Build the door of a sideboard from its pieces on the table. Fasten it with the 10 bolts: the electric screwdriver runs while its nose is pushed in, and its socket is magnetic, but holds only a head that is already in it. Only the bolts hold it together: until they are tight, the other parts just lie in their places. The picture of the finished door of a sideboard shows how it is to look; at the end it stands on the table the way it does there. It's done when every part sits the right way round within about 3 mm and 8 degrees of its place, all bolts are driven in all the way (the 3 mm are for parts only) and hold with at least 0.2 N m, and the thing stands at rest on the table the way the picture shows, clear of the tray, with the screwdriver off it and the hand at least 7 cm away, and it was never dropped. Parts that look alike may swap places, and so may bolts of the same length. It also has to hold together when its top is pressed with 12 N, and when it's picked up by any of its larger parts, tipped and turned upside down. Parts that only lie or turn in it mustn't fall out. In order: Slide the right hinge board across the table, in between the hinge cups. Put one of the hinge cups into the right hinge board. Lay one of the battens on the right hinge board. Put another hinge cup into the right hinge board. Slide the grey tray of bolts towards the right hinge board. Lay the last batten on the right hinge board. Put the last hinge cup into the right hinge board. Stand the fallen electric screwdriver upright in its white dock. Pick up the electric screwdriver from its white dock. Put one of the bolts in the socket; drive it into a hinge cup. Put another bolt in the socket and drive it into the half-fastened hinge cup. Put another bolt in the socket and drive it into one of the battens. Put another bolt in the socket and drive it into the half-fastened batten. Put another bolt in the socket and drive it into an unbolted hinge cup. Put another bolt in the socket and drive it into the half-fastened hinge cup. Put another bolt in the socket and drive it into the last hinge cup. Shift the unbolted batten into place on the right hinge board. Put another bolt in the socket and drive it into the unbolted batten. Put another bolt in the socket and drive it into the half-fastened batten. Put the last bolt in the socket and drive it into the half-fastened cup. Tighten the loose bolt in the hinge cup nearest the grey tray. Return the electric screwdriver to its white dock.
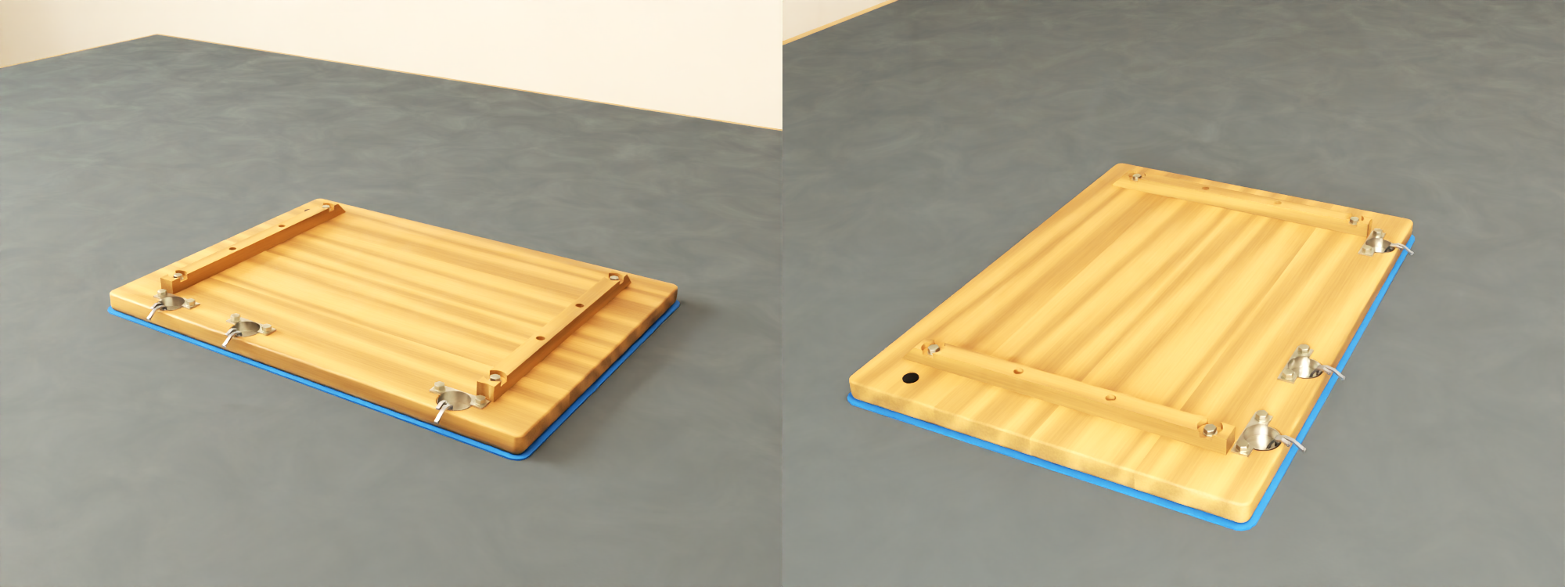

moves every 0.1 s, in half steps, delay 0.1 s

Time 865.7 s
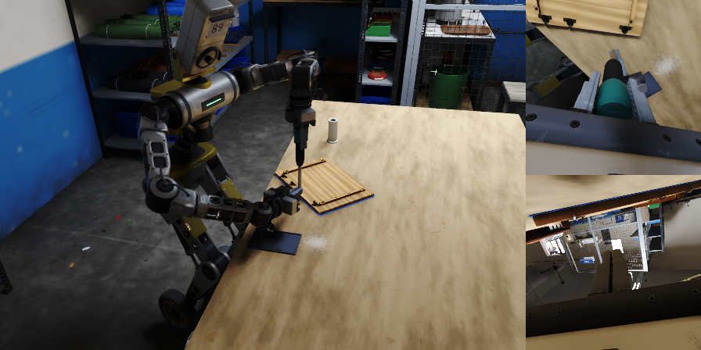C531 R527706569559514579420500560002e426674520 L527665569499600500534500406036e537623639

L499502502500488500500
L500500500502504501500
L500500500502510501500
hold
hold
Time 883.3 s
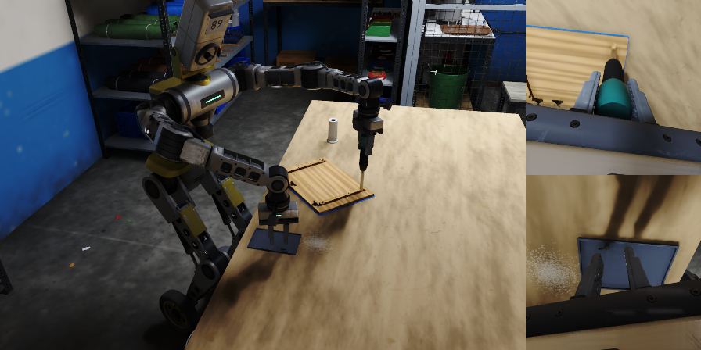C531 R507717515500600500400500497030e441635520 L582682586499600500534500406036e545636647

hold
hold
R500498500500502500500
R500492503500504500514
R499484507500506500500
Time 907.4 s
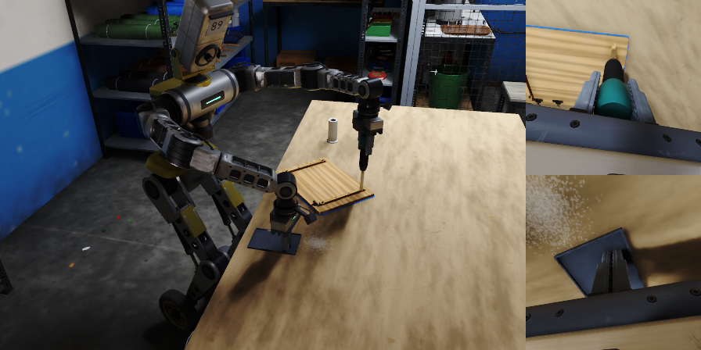C531 R513723516500600500456500410002e446642522 L582682586500600500534500406036e545637647

hold
R500498500
R502492501
R503484503503504500500
R503480508507508498500
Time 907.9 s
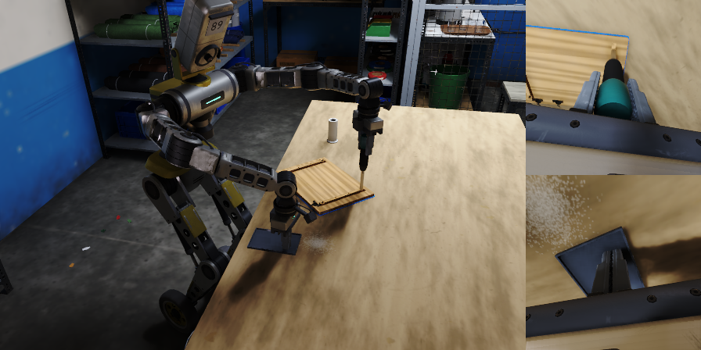C531 R513722516501600500456500410002e446641522 L582682586499600500534500406036e545637647

R505476515511514494500
R509474526516522490500
R511472533522530490500
R511474539526534488500
R514478544532540488500
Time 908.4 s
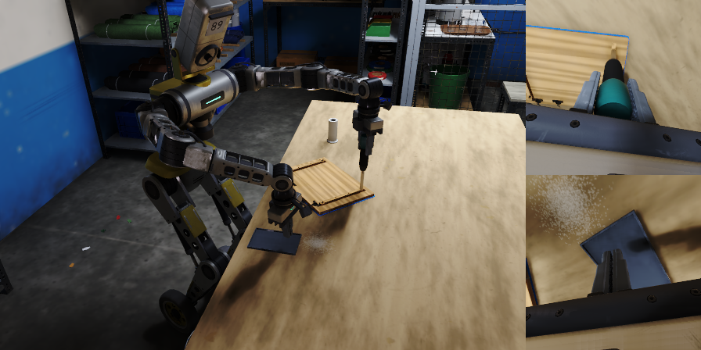C531 R515715523509599514439517422002e442640520 L582682586499600500534500406036e545637647

R516482551537542488500
R516484551539542489500
R516484549542542492500
R516486549542540494500
R516486549544538496500
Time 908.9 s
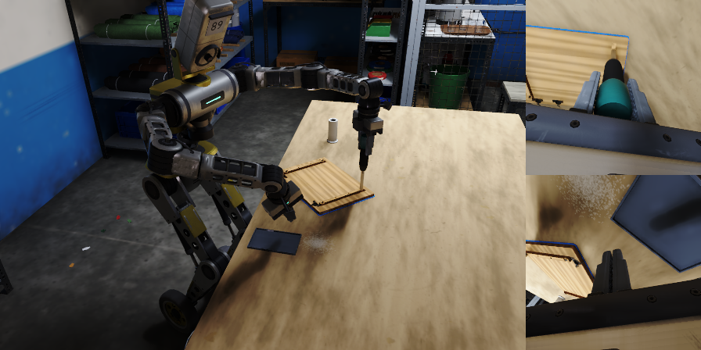C531 R519710536528587540418544463002e434643517 L582682586500600500534500406036e545637647

R514488547547538498500e480520496
R514490547548536503500
R514492547548532503500 L500514500
R513494549550530504500
R513492546551528505500 L500514500
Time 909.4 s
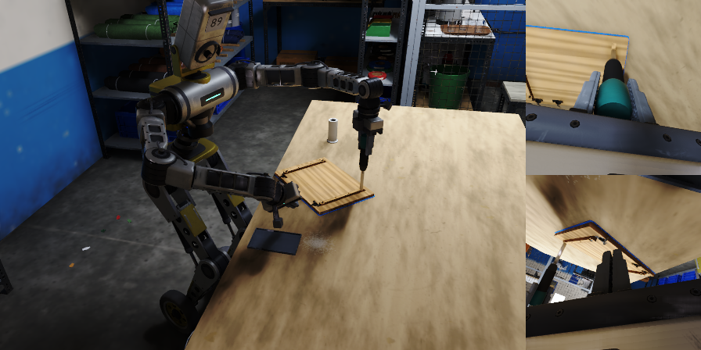C531 R522706550545564562413548513002e429650515 L582682586499600500534500406036e545636647

R513492549553524506500
R513494546554522508500
R511498545555520511500 L500512500
R513500540552516511500
R511502536546512508500
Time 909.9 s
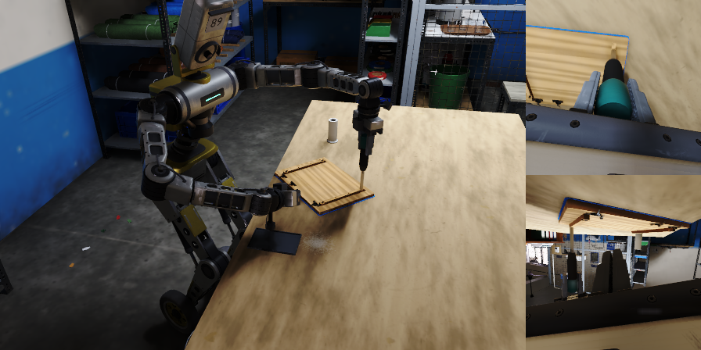C531 R525705562555534576417522551002e426662517 L582682586499600500534500406036e545636647

R507504528537508506500
R506506524529506507500e503528505
R505504515520504504500
R503504508513502503500
R502504504
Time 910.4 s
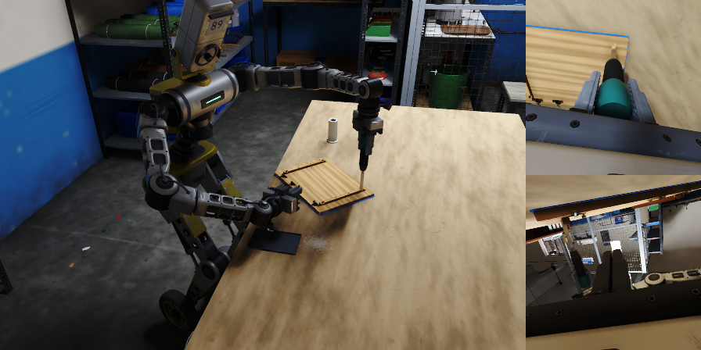C531 R527705569559514579420501559002e427672520 L582682586499600500534500406036e545637647

hold
R501502498
hold
hold
hold
hold
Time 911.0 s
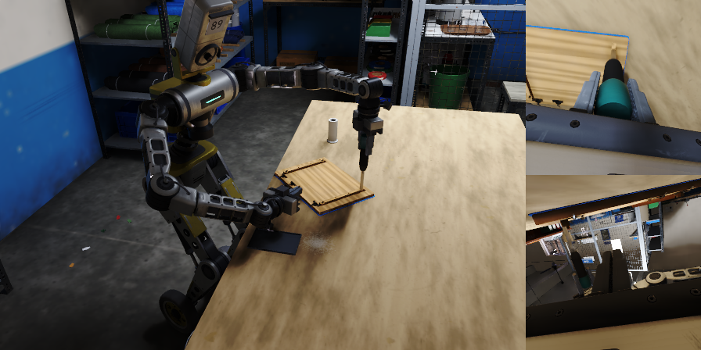C531 R527706569559514580420500559002e427673520 L582682586499600500534500406036e545637647

hold
hold
hold
hold
hold
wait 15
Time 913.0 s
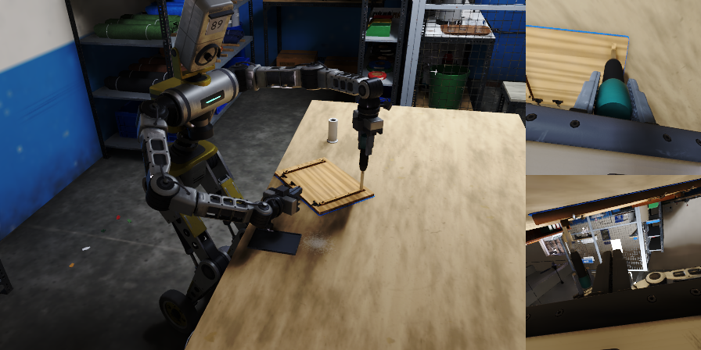C531 R527706569559514580420500559002e427673520 L582682586499600500534500406036e545637647

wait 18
L502510501
L502508501
L500502500
L500500500
L500500500
hold
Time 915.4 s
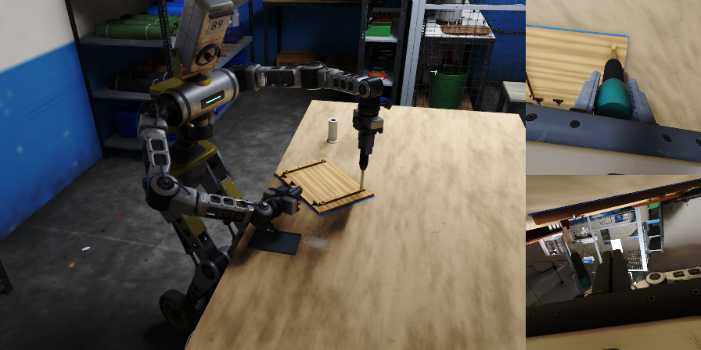C531 R527706569559514580420500559002e427673520 L582681586499600500534500406036e545636647

hold
hold
hold
hold
hold
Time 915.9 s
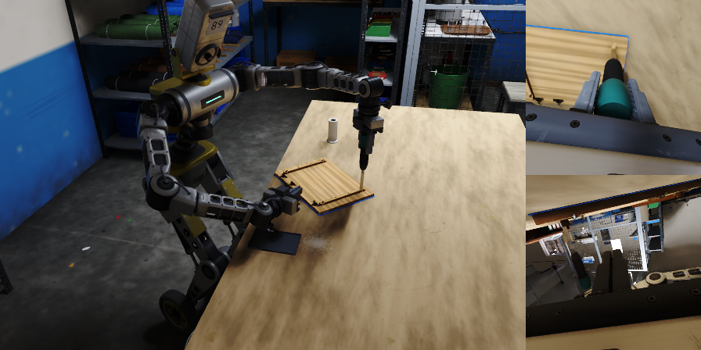C531 R527706569559514580420500559002e427673520 L582681586499600500534500406036e545636647

L499508502
L499512502
L500514500
L500514500
hold
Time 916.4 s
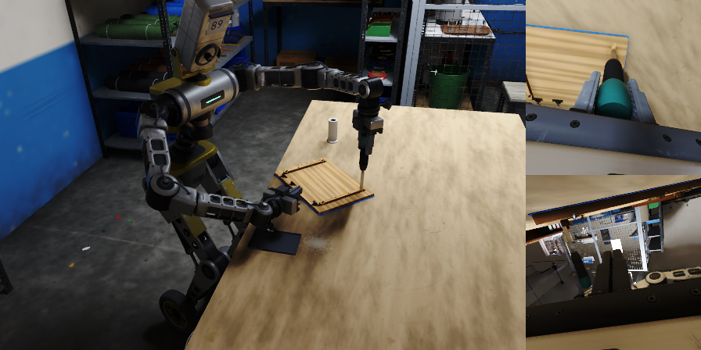C531 R527706569559514580420500559002e427673520 L582682586499600500535500406036e545637647

hold
L502512501
hold
L500512500
hold
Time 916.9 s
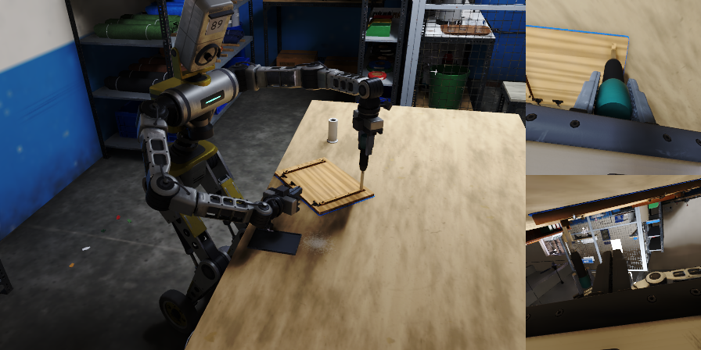C531 R527706569559514580420500559002e427673520 L582682586499600500534500406036e545637647

hold
hold
Le501532498
hold
hold
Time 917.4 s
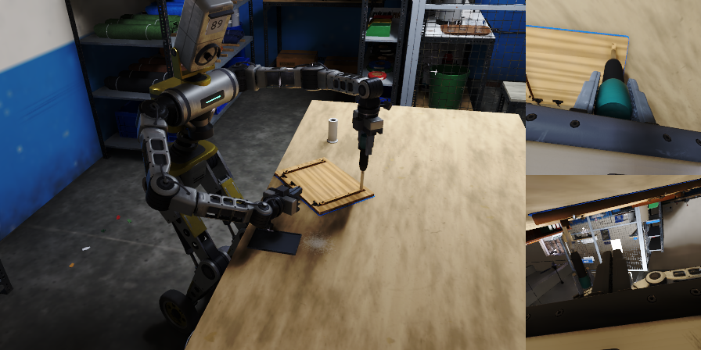C531 R527706569559514580420500559002e427672520 L582682586500600500533500406036e545639647

hold
hold
hold
L500510500
L502506501
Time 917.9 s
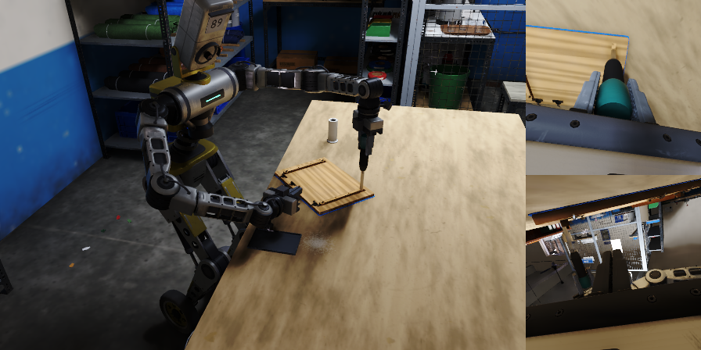C531 R527706569559514580420500559002e427672520 L582682586499600500534500406036e545640647

L502500501
L500496500
L500490500
L497478500500502500500
L494462500500504500500
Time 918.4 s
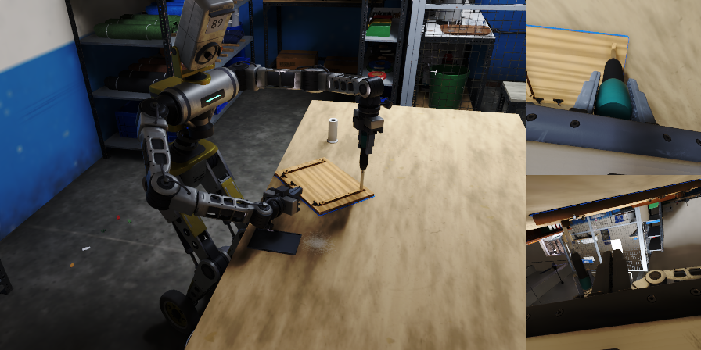C531 R527706569559514580420500559002e427672520 L582681586499600500534500406036e545639646

L486456498500512500500
L479462497500520500500
L467466495500528500500
L456464496500534500500
L447468494500544500500
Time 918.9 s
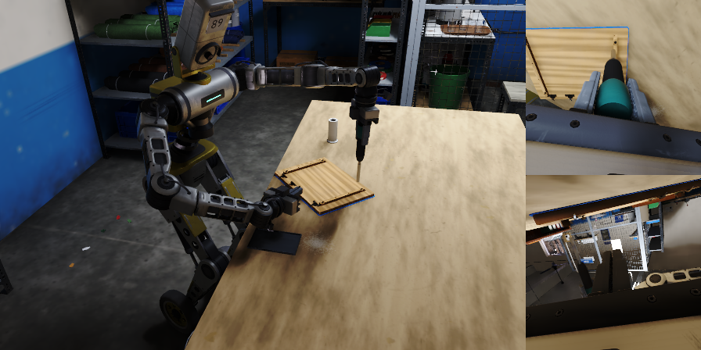C531 R527706569559514580420500559002e427672520 L577671586499600500519500402036e545635647

L441474494500552500500e502480515
L436478491500556500500e501470517
L433476492500558500500e499468513
L432476493500558500500e496466510
L433478494500556503500
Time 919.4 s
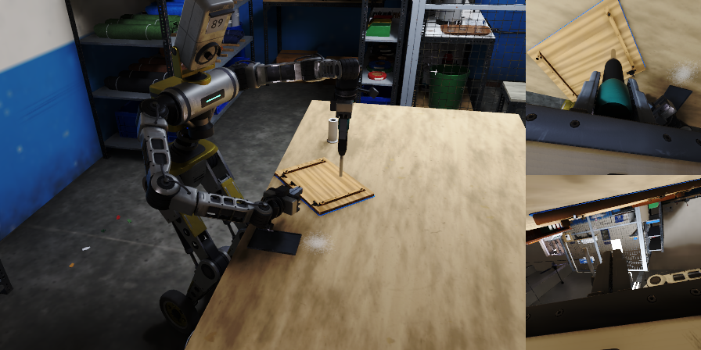C531 R527706569559514580420500559002e427672520 L561664583500600500471500404036e546630650

L434478493500556503500e492476501
L433478492500558500500e490468499
L436480491500556500500
L438482488500550500500
L444488482500542500500e487490481
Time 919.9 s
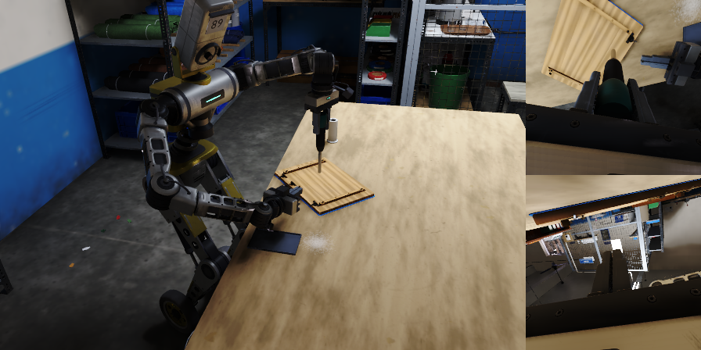C531 R527706569559514580420500559002e427672520 L541658580500600501422500437036e543623649

L448492478500534500500
L456500477500524500500
L463506475499516502500
L471508475499508502500
L479510476500502500500
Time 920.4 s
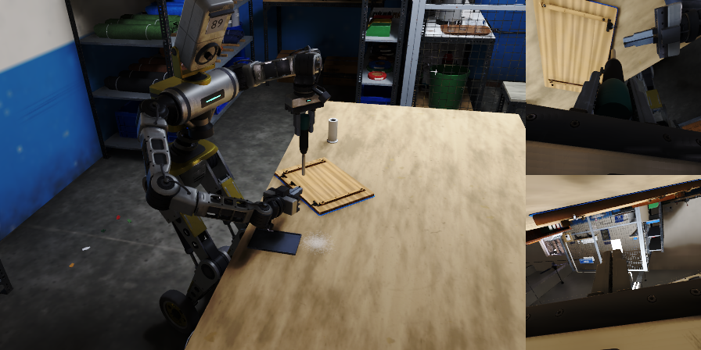C531 R527706569559514580420500559002e427672520 L529658574499600501409500459036e540622642

L486510482
L491508489
L495504496
L498502499
L498502499
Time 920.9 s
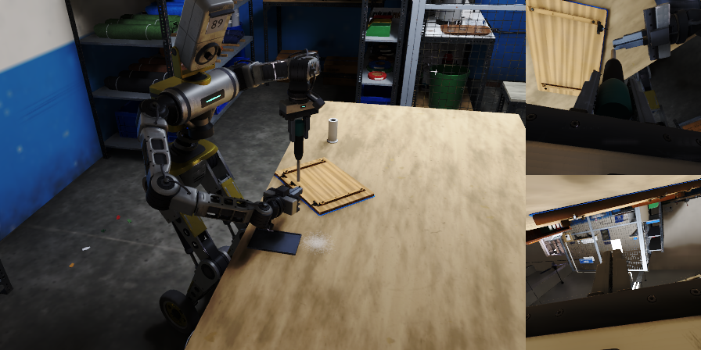C531 R527706569559514580420500559002e427672520 L526661571500600501409500459036e538623639

hold
L500498500
hold
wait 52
L500500500
L500502497
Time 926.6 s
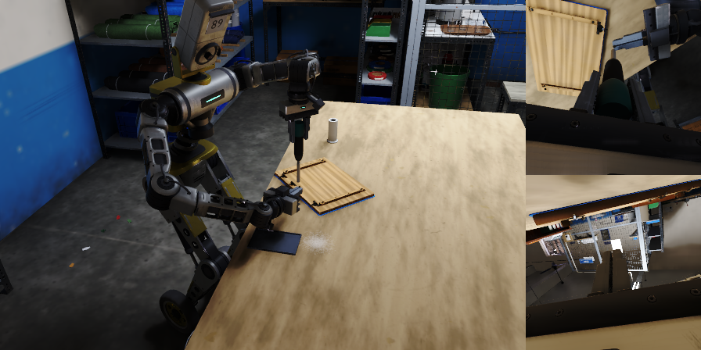C531 R527706569559514580420500559002e427672520 L526661570500600501409500459036e538623639

L501506493
L502508491
L502508494
L501506496
hold
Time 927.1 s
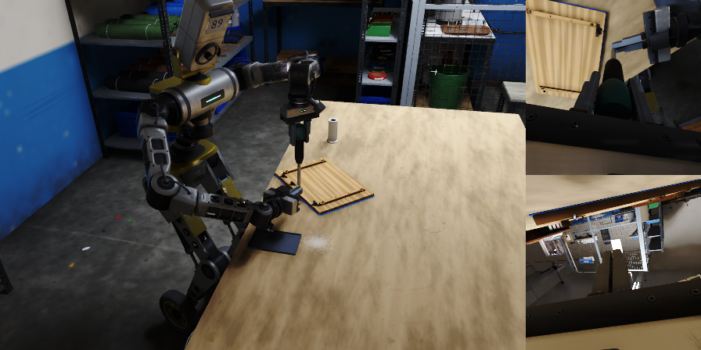C531 R527706569559514580420500559002e427672520 L526663569500600501409500459036e538624638

L501500498
hold
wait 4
L499500502
L499502502
L500504500500490500500
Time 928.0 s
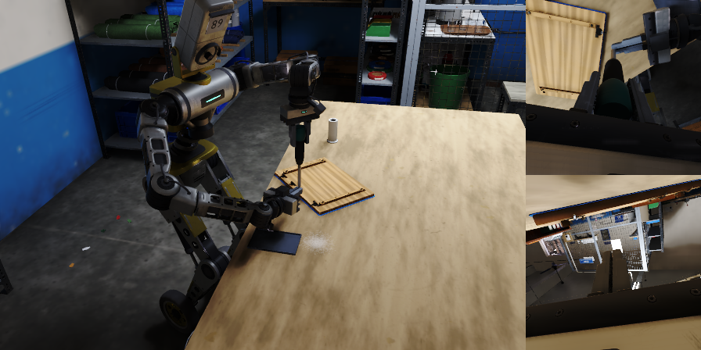C531 R527706569559514580420500559002e427672520 L526664569500600501409500459036e538625638

L502502501500476500500
L502502501500466500500
L500500503500462500500
L499500502500460500500
L497498500500462500500
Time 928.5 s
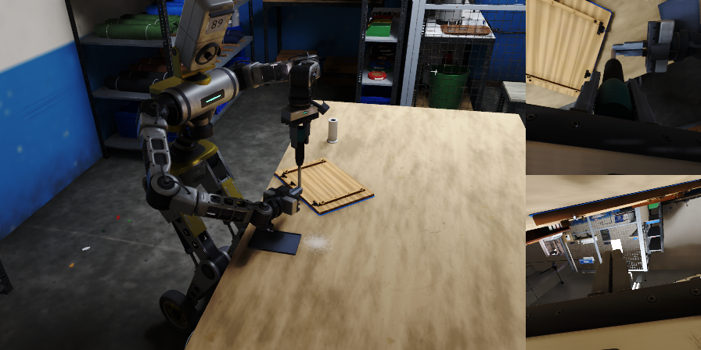C531 R527706569559514580420500559002e427672520 L527665569500600500423500436036e539625638

L497500497500462500500
L497500497500462500500
L501500498502462501500
L503500500499462502500
L504500501499462502500
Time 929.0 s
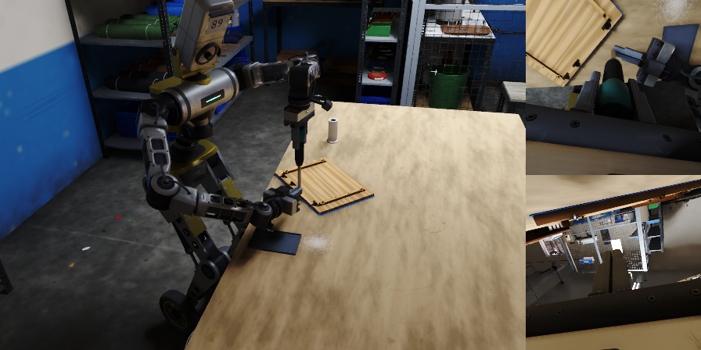C531 R527706569559514580420500559002e427672520 L527665568500600501448501414036e538625638

L503500503500462500500
L500500503500462500500
L499500504501462498500
L497500503501462498500
L496500502501464498500
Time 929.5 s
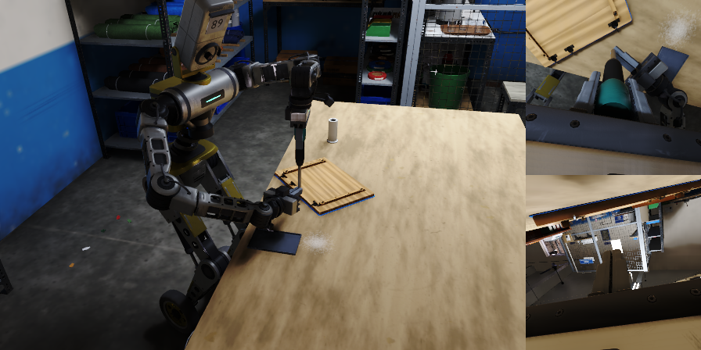C531 R527706569559514580420500559001e427672520 L527665569499600500483500402036e539625639

L497500500500464500500
L498500499502462501500
R500498500 L501500498502462501500
L500500500502462501500
L502500501500462500500
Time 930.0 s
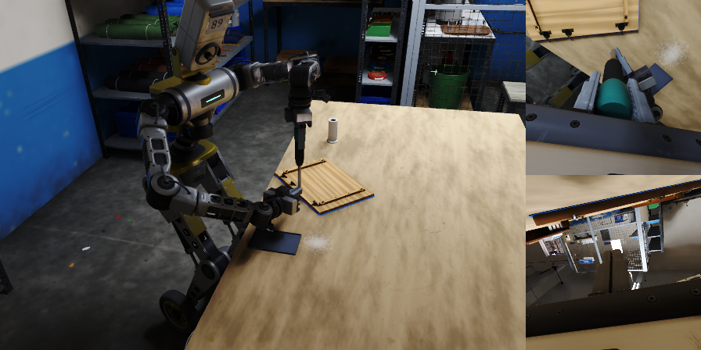C531 R527706569559514580420500559001e427672520 L527665569500600500518500402036e538625639

L500500503500462500500
L499502502500482500500
L499502502500514500500
L500502500500516500500
L500500500502492501500
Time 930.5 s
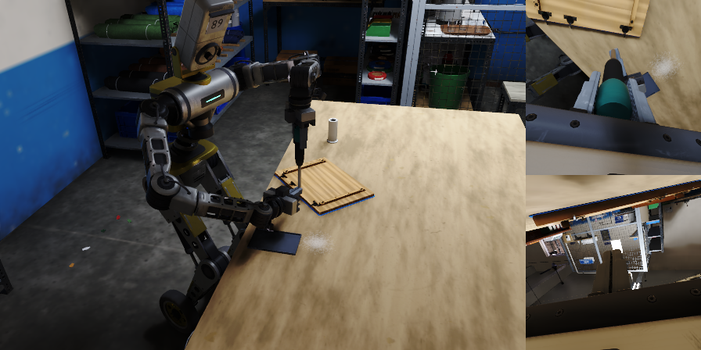C531 R527706569559514580420500559001e427672520 L527665569500600500536500407036e539625639

L500500500
L499500502500502500500
L499500502500510500500
L500500500
hold
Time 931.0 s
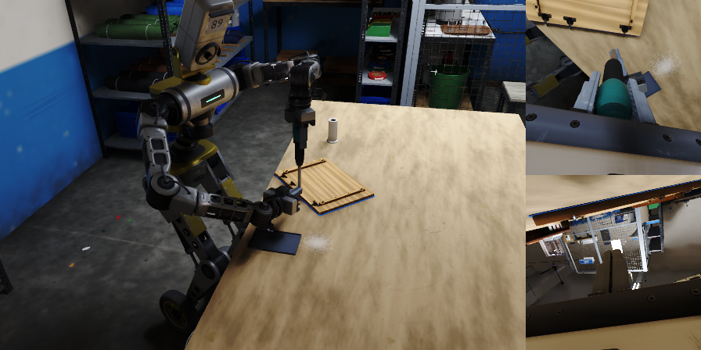C531 R527706569559514580420500559001e427672520 L527665569500600500535500406036e539625639

hold
hold
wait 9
R500500500501500498514
R500500500500500500509
hold
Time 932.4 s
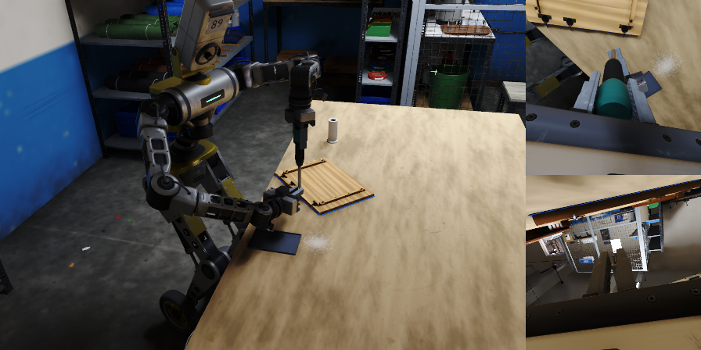C531 R527706569559513580420500559015e427672520 L527665569499600500535500406036e539625639

hold
R500500500500502500497
L500498500
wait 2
L499494502
L499488502
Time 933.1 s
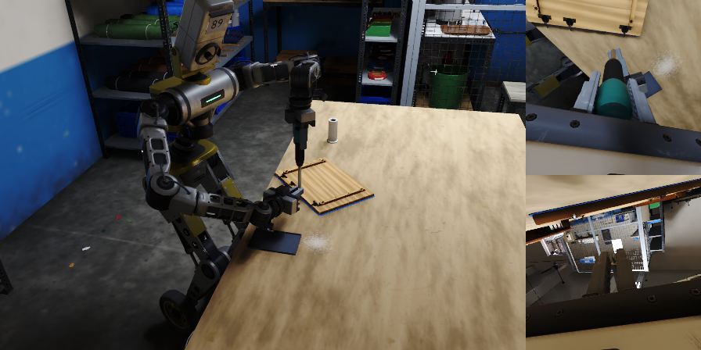C531 R527706569559514579420500560010e427672520 L527665569500600500535500406036e539625639

L500482503
R498504499 L503478505
R495500496500498500510 L509480508
R489496488 L516484512
R484488478500500500508 L526496510
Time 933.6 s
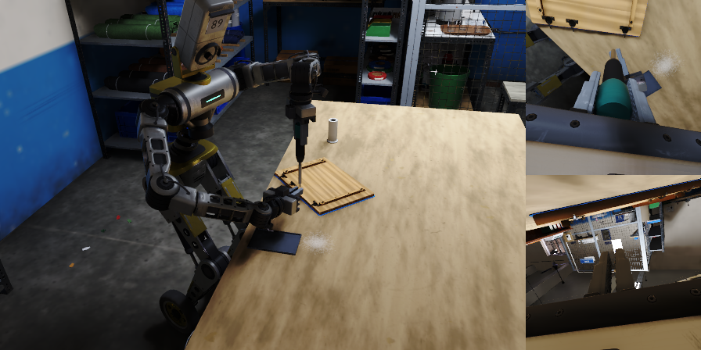C531 R527706569559514579420500560015e427672520 L528662570499600500535500406036e539624639

R475480470 L536512502500502500500
R468470461500500500507 L540526490
R464458453 L538538480501502498500
R463446451 L534544477501504498500
R463436454 L527544478
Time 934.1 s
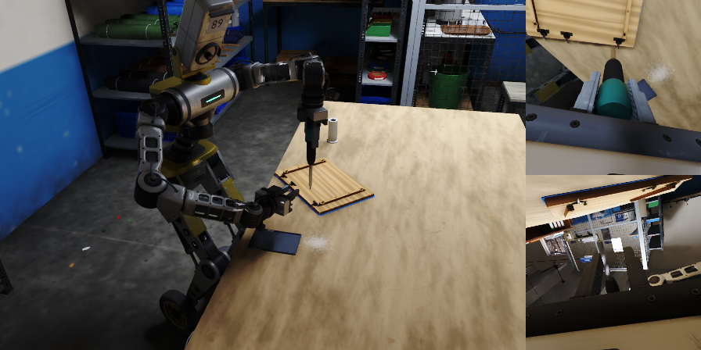C531 R520699560559514579420500560030e419667517 L537666569499600500534501406036e540627640

R465432456 L517538483498502499500
R468430458e465460491 L507530492
R469436462 L501518498
R474448469 L500510500
R481460476
